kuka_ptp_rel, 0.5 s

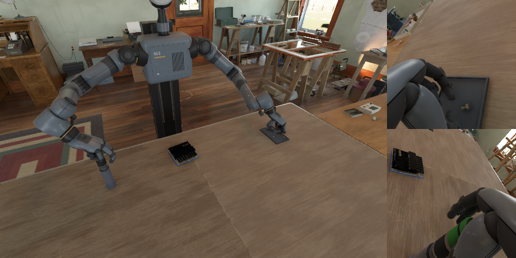R joints 17 69 -4 88 103 -82 -55, 534 -430 173, -4 5 -100, 48 87 2, 70, tips 17 3 124, 27 90 125, 6 89 125, -13 40 66. L joints 4 51 -17 94 16 -66 68, 554 480 25, 0 -1 -100, -73 -68 1, 5, tips 17 -31 107, 25 -61 109, 6 -44 75, -13 -40 67. Torso joints 647. Base. Camera 1181 -288 722, -74 30 -60, 38 92 -2

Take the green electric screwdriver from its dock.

R: PTP_REL {A1 3.21, A2 2.98, A3 2.57, A4 0.60, A5 2.52, A6 -4.52, A7 3.57}
L: GRIP(3.9)
